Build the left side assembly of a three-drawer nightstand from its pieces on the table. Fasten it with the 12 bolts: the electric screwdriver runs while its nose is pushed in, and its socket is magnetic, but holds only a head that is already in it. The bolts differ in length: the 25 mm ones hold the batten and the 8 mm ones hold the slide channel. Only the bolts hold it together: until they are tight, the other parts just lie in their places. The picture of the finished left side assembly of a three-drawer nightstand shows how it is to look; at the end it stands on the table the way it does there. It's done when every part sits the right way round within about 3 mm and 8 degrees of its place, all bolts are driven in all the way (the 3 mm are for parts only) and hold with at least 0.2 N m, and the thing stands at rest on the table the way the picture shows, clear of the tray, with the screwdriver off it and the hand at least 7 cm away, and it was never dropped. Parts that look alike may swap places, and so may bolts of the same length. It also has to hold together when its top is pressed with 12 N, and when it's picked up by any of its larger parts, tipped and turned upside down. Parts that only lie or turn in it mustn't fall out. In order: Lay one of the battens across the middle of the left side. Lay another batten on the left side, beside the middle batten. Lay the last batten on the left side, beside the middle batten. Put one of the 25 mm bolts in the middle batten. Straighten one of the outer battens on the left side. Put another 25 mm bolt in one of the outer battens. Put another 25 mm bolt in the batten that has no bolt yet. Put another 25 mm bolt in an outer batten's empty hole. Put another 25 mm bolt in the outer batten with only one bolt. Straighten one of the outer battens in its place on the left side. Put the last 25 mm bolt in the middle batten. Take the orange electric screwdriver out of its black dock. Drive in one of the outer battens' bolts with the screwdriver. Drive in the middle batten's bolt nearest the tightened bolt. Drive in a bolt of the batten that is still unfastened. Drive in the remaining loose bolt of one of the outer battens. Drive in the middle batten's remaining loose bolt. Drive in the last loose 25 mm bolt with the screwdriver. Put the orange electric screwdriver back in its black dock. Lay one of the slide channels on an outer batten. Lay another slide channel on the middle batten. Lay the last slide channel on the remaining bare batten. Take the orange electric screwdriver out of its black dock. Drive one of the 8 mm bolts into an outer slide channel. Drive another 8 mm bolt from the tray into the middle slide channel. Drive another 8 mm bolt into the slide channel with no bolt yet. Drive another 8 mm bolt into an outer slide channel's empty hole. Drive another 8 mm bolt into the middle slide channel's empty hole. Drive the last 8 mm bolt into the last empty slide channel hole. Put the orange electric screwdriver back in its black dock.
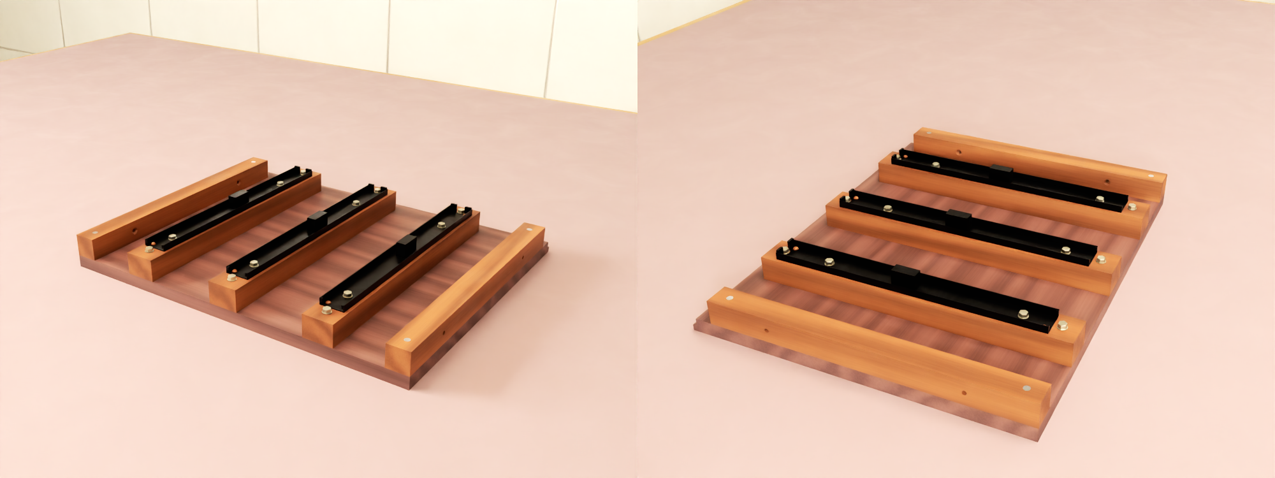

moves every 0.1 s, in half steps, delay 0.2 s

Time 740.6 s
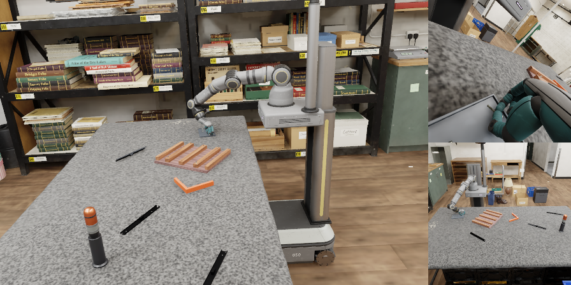C522 R481686756514599496549489414000t515534590i516544591m505537558e518603747

R500484500
R500482500t500502499
R500484500
R500488500
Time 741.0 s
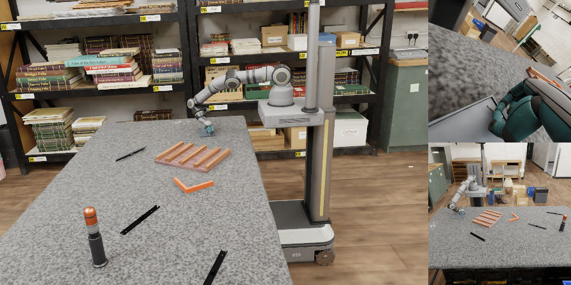C522 R481685756514599496549489414000t515534591i516544592m505537558e517602746

hold
hold
hold
hold
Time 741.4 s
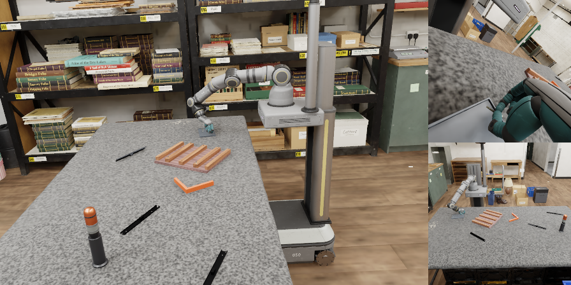C522 R481683756514599496549489414000t515534591i516544592m505537558e517600746

R500500500
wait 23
Ri501498498
R500496500
R500490500
R500474500i500498499
R498456498
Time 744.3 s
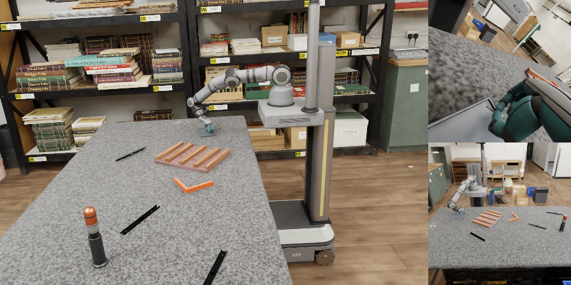C522 R481683756514599496549489414000t515534590i516544591m505537558e517600746

R491440489498498504500
R483434478495496511500
R473442459490496519500
R465458442485494528500
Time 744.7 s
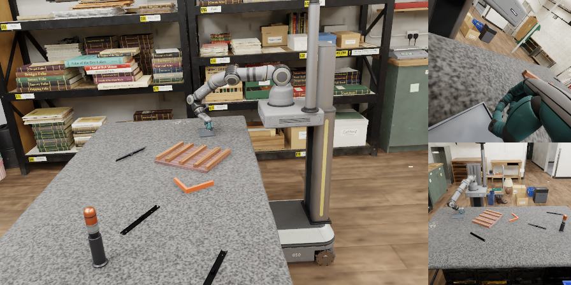C522 R480677755513599496549490414000t515534590i516544592m505537558e517596744

R457476426482494534500
R450488417481494541500
R445496410479494543500
R443496406479494543500
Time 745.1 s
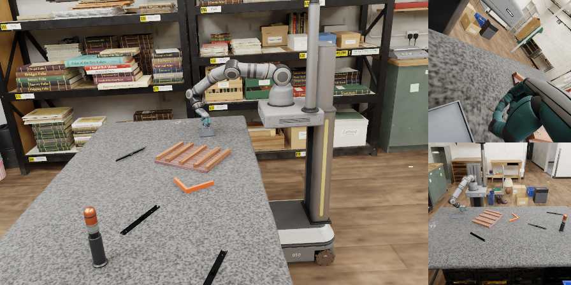C522 R475670747501599490553491416000t515534590i516544592m505537558e517587740

R441496404477494543500
R441496406477494543500
R439496408475494543500
R439498408475494543500
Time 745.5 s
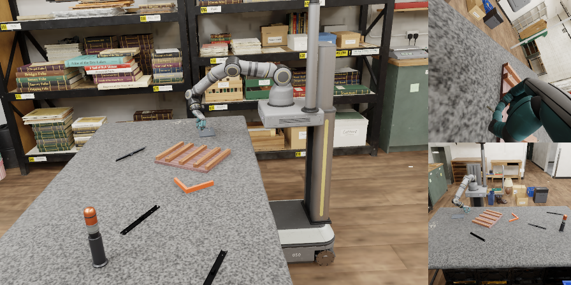C522 R466669732479595478558494419000t515534590i516544592m505537558e518583736

R439498406473496543500
R439498406473496543500
R441498412475496541500
R445500424476498537500
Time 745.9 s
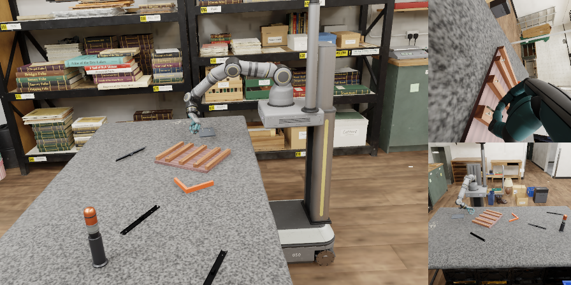C522 R456669717459584465562497421000t515534590i516544592m505537558e517584734

R457498441481498528500
R469498459486500520500
R483498476491500513500
hold
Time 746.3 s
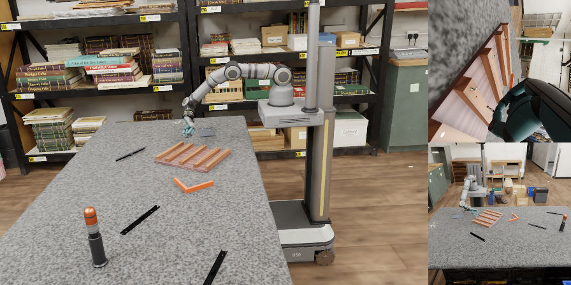C522 R447668704444569454563499423000t515534590i516544592m505537558e517589733

hold
R500500500
hold
hold
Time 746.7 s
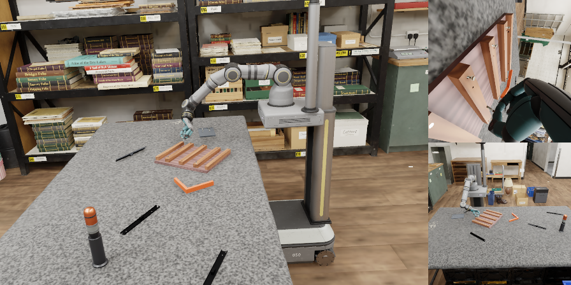C522 R444668701441564451563500423000t515534590i516544592m505537558e516590733

hold
B500501500
B500509500
B500522500
B500537500
B500549500
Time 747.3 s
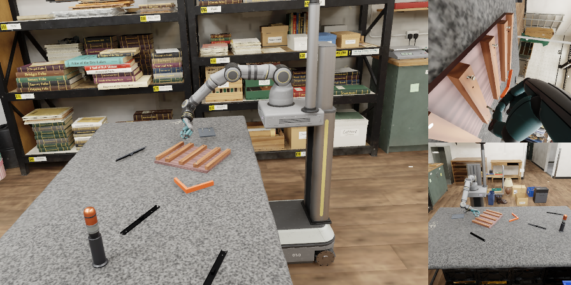C522 R444668700440564451563500423000t515534590i516544592m505537558e516590732

B499557499
B499561499
B500562499
B500558500
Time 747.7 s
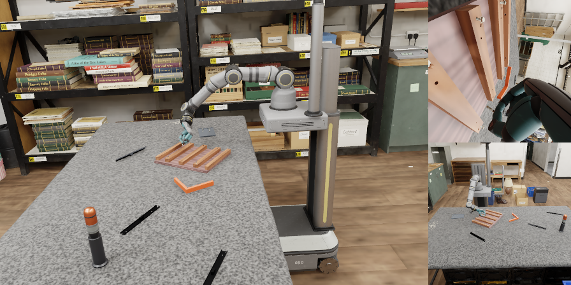C522 R445668681440564451563500423000t515534590i516544592m505537558e517590714

B500550500
B499539500
B500525500
B500511500
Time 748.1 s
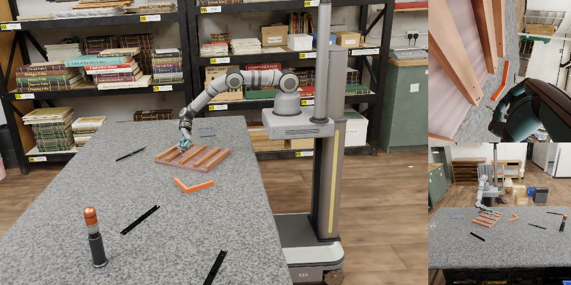C522 R445668657440564452563500423000t515534590i516544592m505537558e517590690

hold
hold
hold
hold
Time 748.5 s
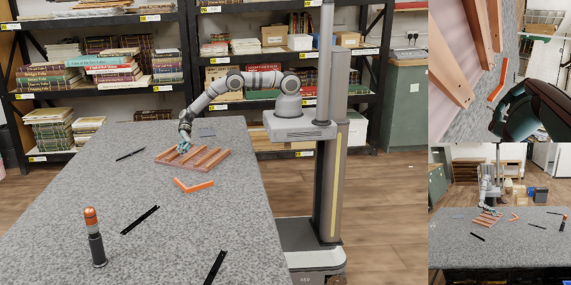C522 R445668651440564452563500422000t515534590i516544592m505537558e517590683

hold
hold
hold
hold
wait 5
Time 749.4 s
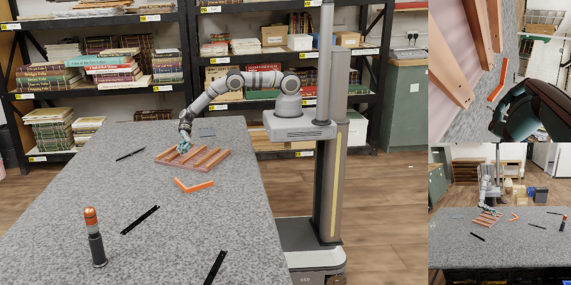C522 R445668651440564452563500422000t515534590i516544592m505537558e517590683

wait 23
R500500502
R500504502
R500510502
R500518502
R500522504
R500524504
R500522504
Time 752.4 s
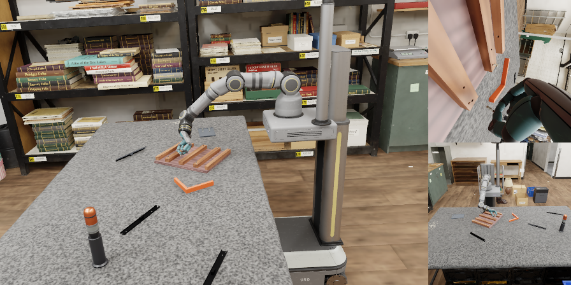C522 R445670651440564451563500423000t515534590i516544592m505537558e517591683

R502516502
R502510502
hold
hold
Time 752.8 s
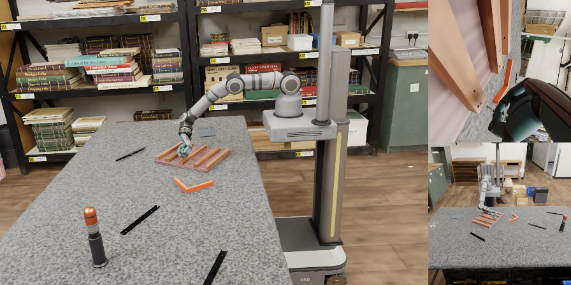C522 R445673652440564451563500423000t515534590i516544592m505537558e516595684

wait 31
R500500502
R500502504
R500504504
R500506504
hold
